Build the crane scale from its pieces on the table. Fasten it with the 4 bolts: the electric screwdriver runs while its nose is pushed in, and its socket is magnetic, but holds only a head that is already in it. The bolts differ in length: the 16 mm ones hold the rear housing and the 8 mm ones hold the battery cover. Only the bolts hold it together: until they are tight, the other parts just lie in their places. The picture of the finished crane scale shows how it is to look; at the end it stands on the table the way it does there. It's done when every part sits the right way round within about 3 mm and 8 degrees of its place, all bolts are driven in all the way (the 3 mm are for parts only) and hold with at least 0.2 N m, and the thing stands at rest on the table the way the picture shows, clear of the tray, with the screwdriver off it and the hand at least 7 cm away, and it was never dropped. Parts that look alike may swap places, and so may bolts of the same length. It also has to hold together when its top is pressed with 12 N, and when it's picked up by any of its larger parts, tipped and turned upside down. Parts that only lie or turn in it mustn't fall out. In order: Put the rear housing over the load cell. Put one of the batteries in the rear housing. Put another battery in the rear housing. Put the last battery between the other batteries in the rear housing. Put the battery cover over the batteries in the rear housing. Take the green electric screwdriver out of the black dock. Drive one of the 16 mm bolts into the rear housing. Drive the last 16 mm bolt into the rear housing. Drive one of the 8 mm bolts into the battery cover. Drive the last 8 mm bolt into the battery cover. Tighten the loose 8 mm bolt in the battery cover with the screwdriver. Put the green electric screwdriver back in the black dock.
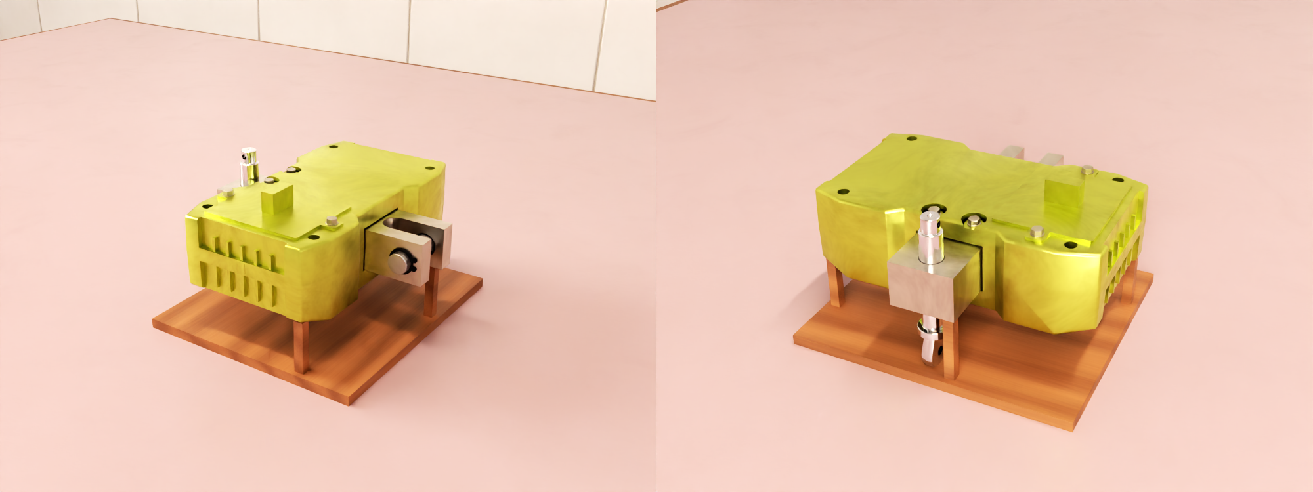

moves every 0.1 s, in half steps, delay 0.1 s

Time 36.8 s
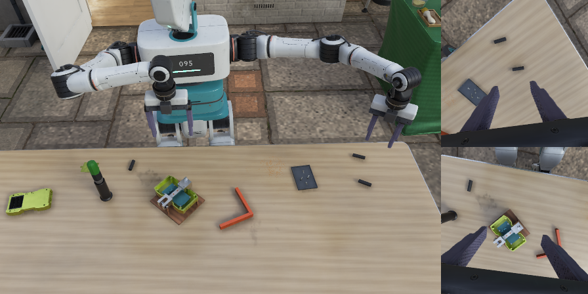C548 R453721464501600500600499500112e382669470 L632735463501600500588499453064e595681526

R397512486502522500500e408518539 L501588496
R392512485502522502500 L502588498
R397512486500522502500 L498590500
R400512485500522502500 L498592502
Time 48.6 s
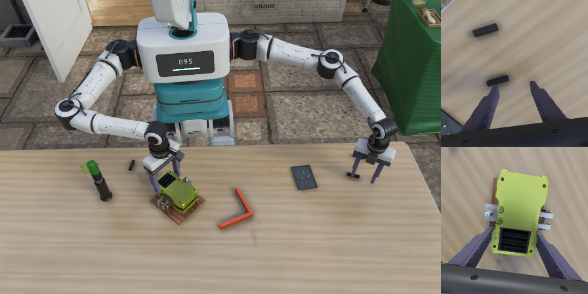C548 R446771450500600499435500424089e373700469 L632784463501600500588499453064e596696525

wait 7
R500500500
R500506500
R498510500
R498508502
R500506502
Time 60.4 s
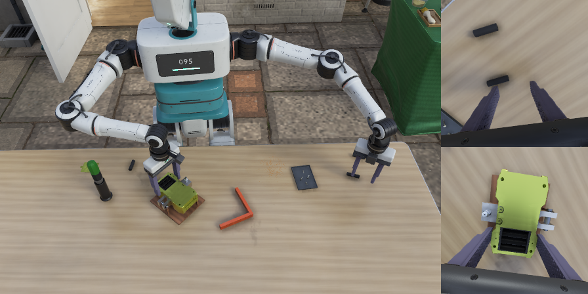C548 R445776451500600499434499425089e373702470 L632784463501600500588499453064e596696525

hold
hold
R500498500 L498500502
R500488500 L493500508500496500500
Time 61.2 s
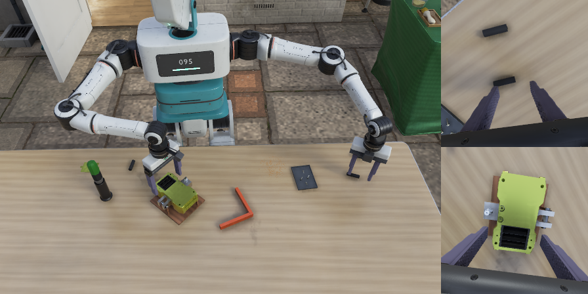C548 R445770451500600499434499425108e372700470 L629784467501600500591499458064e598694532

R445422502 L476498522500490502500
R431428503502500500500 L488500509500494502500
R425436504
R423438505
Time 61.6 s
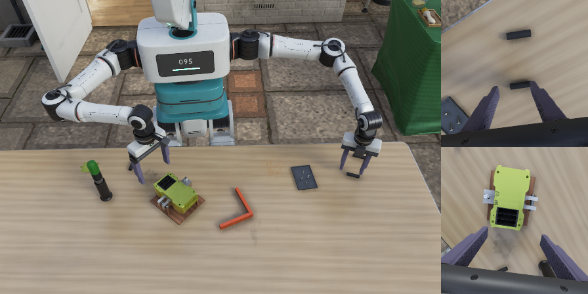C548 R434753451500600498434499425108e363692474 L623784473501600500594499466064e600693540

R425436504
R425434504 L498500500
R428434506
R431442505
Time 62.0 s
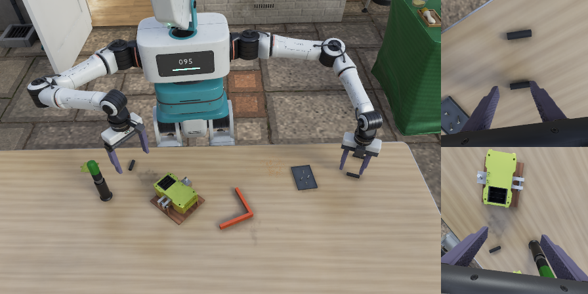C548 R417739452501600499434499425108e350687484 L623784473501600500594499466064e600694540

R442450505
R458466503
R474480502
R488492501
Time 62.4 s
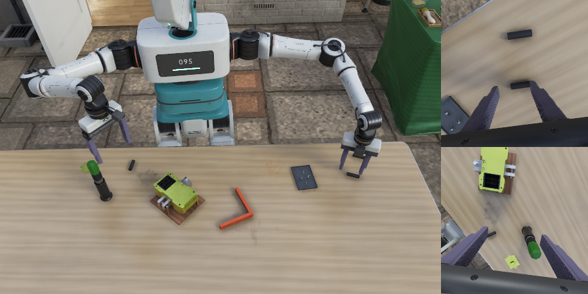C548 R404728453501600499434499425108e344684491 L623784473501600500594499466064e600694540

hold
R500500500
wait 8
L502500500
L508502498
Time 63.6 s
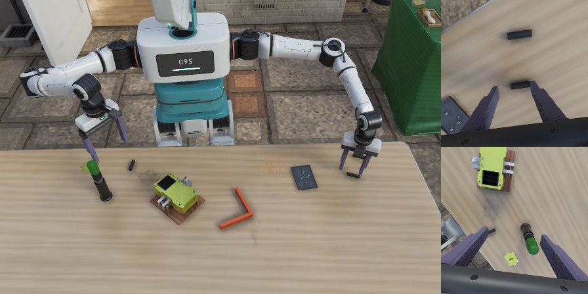C548 R403727453500600499434499425108e343684492 L623784473501600500594499466064e600694540

L513506495
L515514493
L514524491
L511524494
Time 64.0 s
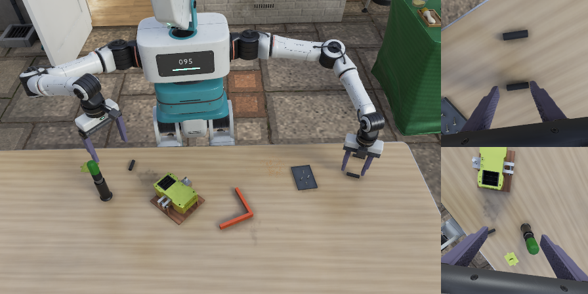C548 R403727453500600499434499425108e343684492 L625785472500600500594500466064e599694537

L504518499
L500508500
hold
hold
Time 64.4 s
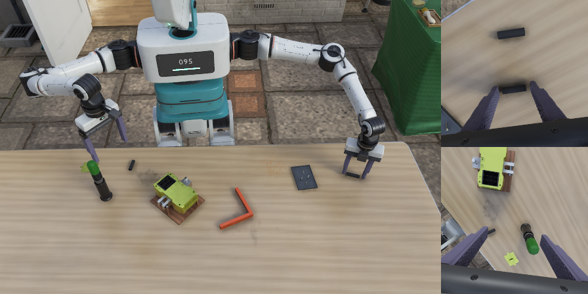C548 R403727453500600499434499425108e343684492 L626789471501600500594500466064e599695535

L502500500500500500482
hold
hold
hold
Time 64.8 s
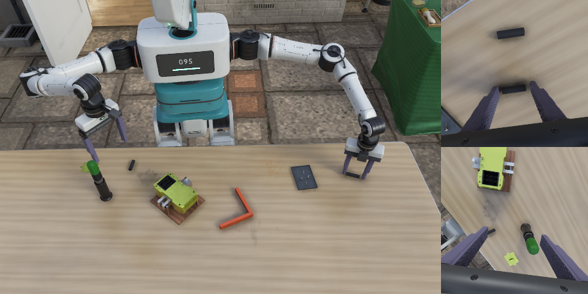C548 R403727453500600499434499425108e343684492 L627789471501600500594499466064e599695535

hold
hold
hold
L500500500500500500495
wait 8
L500496500
L500486502
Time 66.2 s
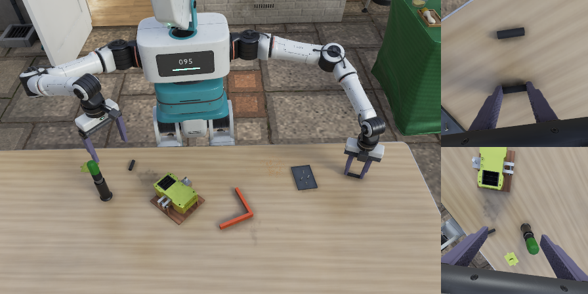C548 R403727453500600499434499425108e343684492 L627789471501600500594500466049e599695535

L498470500
L491450498
L475436497
L446434498
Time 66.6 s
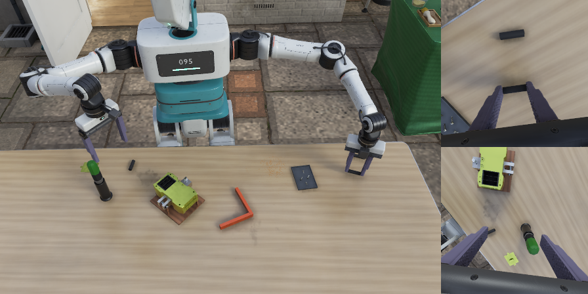C548 R403727453500600499434499425108e343684492 L626783471501600500594499466049e599694537

L424440498
L418444500
L418446500
L418450498
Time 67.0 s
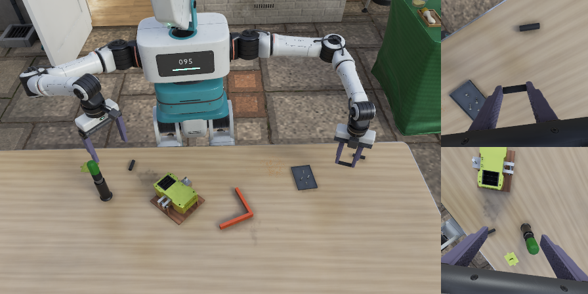C548 R403727453500600499434499425108e343684492 L611769471502600500594498466049e600691544

L418452498
L416450498
L416448498
L417446496e498482480
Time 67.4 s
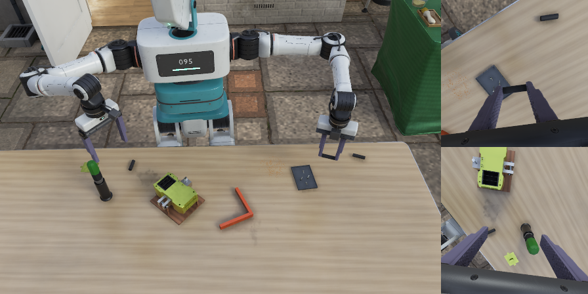C548 R403727453500600499434499425108e343684492 L593758470501600500594499466049e600690545

L417446494
L412450493
L410454493
L410452493e488474456
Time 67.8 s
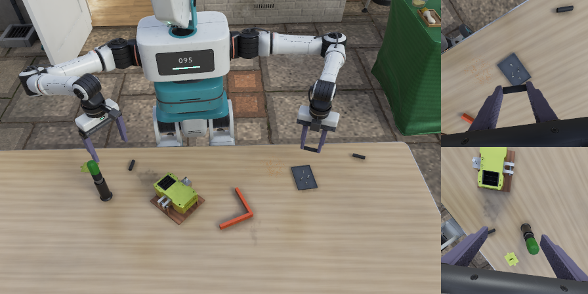C548 R403727453500600499434499425108e343683492 L575746469501600500594499466049e600687539

L412450493
L417446494
L421450495
L427458496
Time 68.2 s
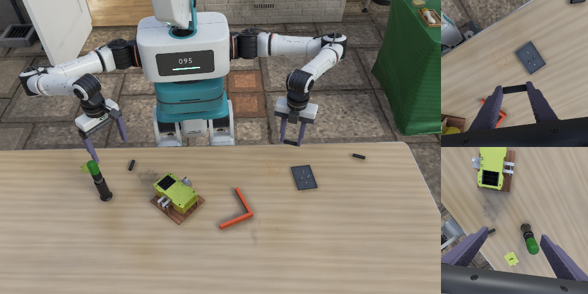C548 R403727453500600499434499425108e343684492 L555735468501600500594499466049e596681528

L440468497e478472464
Re500498502 L460478496
L479484497
L492492500
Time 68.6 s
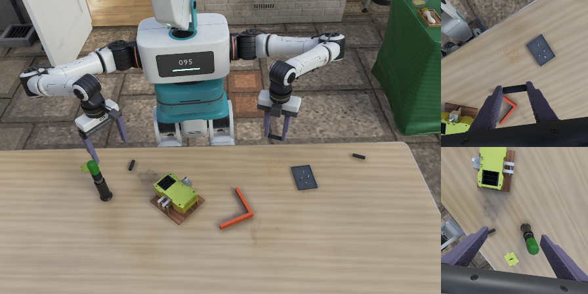C548 R403727453500600499434499425108e343684492 L542727467501600500594499466049e592675520

hold
hold
hold
hold
B498500500
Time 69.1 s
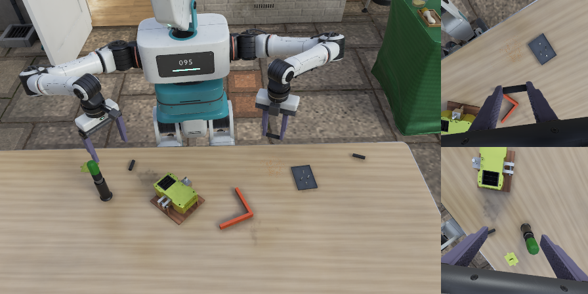C548 R403727453500600499434499425108e343683492 L541726467501600500594499466049e592675520

B488500500
B476500500
L499498504 B471500500
B477500500
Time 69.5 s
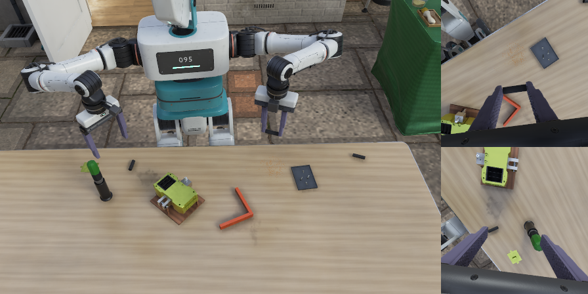C548 R402727460500600499434499425108e343683497 L541726473501600500594499466049e591675525

L499502496 B491500497
R492502500502502500500 L494502489502502500500 B500500485
R477502509502506500500 L479502478502506500500 B502500471
R465500519500510500500 L468498477500508498500 B501500466
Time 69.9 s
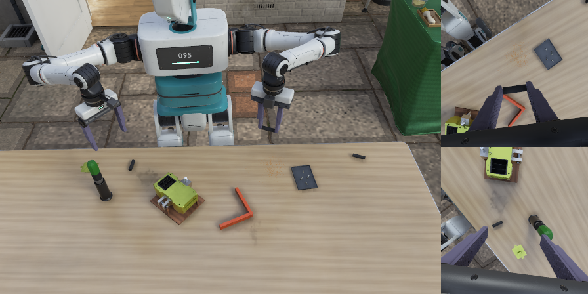C548 R398727467500600500431500428108e341684506 L536727474501600500592500462049e589675528

R476500517 L476498488498506499500 B500500474
R504500499500498500500 L505502503498500501500
R528500483500494500500 L528502516501494502500
R531498479500492500500 L531500519501492502500
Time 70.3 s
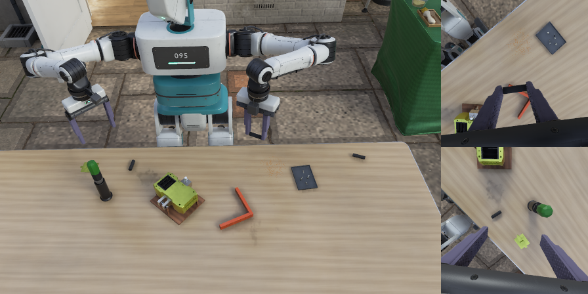C548 R389727472500600499425500434108e334684518 L528726468502600500589498454049e583674514

R517500486 L519500513
R505502494500498500500
hold
L500500500500498500500
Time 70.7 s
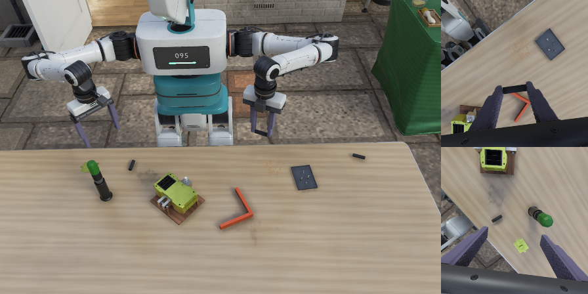C548 R392727470500600499428500431108e337684514 L531726471501600500590499457049e586675519

hold
hold
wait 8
R500502500500500500460 L497500499
R499508504500496500460 L491504497500506500500
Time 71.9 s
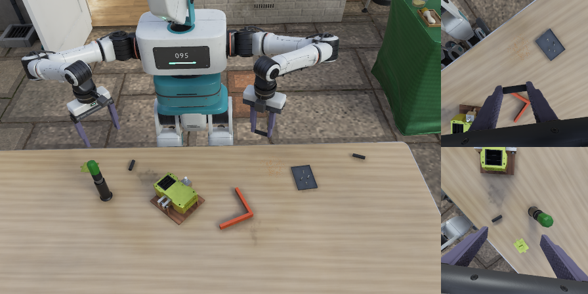C548 R392727470500600499428500431108e337684514 L531726471501600500591499458049e586675519

R499518511500492500460 L477510495500514500500
R499534517500484500500 L460516492500524500500
R500552525500476500500 L443522487500536500500
R500570534500470500475 L427528481500548500500
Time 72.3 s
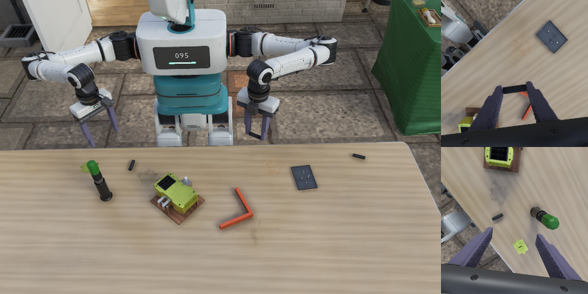C548 R392733473500600499434499425078e335686516 L525729469501600500584499445049e584675515

R499582538502466499500 L415534477500554500500
R499584538502464499500 L408534475499556503500
R499582536499464498500 L406534475499556503500e436502443
R498582539499464498506e484518535 L407536477498558501500
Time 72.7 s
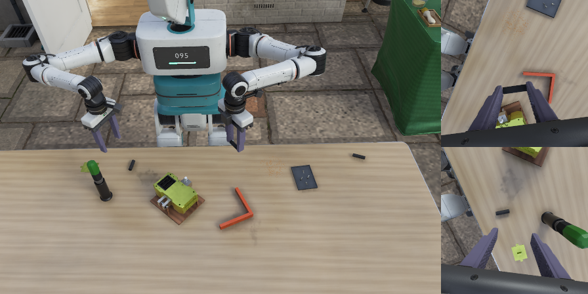C548 R392751481500600499456500410065e331692522 L506736464501600500554500416049e573676502

R498578539500466500500 L411540476498558501500
R501566535500470500500 L412540475499558503500
R503554530500476500500 L414538475499558503500
R503536522499484498500 L412534475498558501500
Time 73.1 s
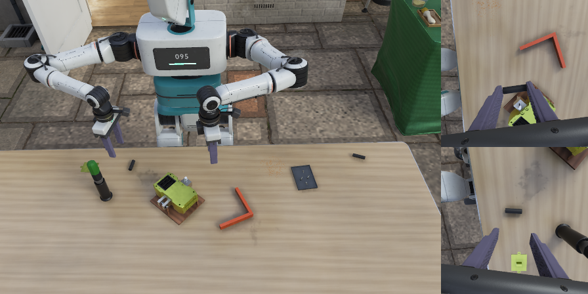C548 R392767489500600499480500402064e329696528 L486745459501600500513500401049e556678490

R500520513499492498500 L411534476498556501500
R497508505500496500500 L406536475498556501500
L406538475498558501500
L407540477501558502500
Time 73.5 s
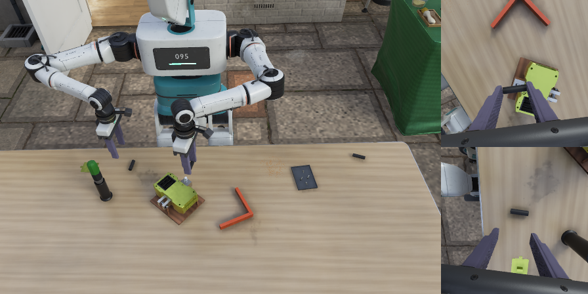C548 R392771491501600499486499401064e328697530 L466753453501600499469500405049e537683482

L414544481499554503500
L436546483498542501500
L460546486498528501500
L481538492498514501500
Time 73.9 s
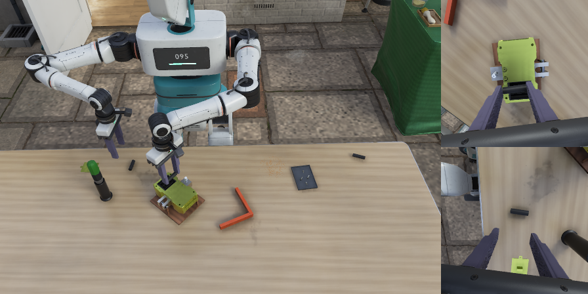C548 R392771491501600499486499401064e328697530 L449763449500600500437500422049e518690480

L496526499
L500512500
hold
hold
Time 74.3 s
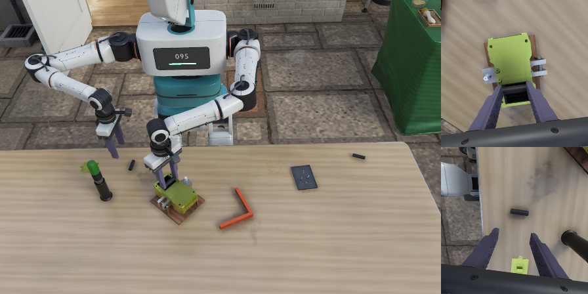C548 R392771491501600499486499401064e328697530 L448768449500600499434499425049e515693480

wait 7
L499504498
L499508496
L497510499
L498508501
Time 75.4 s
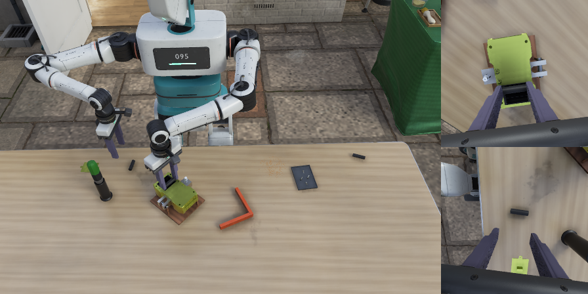C548 R392771491501600499486499401064e328697530 L448768448500600499434500425049e515694480

L498506501
L500504500
L499506498
L499506498
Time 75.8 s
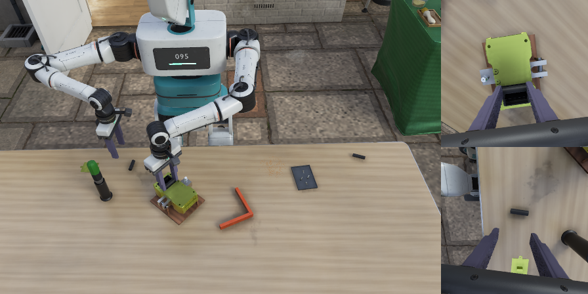C548 R392771491501600499486499401064e328697530 L448770448500600499434500425049e514694480

L499504498
L500504500
hold
hold
